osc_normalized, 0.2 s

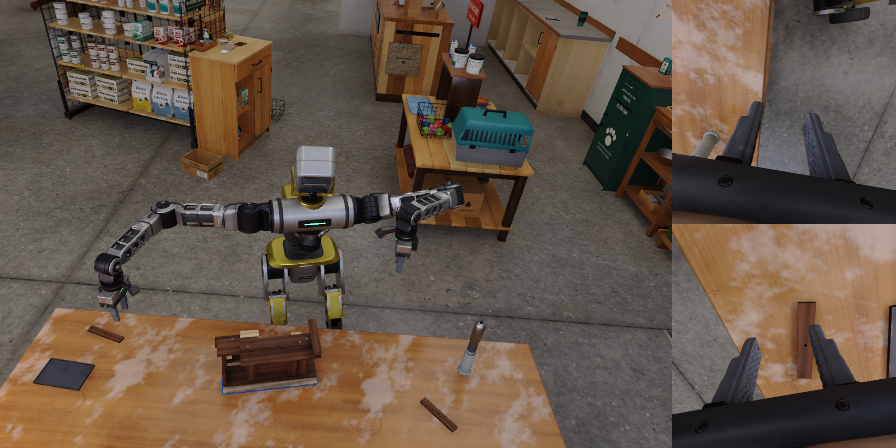R 219 -668 108, 0 0 -100, 93 -36 0, 46. L 319 251 291, 0 0 -100, -94 35 0, 38. Base. Camera 1472 -316 1346, -78 23 -58, 22 97 8

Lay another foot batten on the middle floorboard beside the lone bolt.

[-0.050, -0.232, -0.113, 0.000, -0.003, -0.144, 0.17, -0.088, 0.182, 0.035, 0.003, -0.003, 0.176, 0.31, 0.000, 0.000, 0.000]
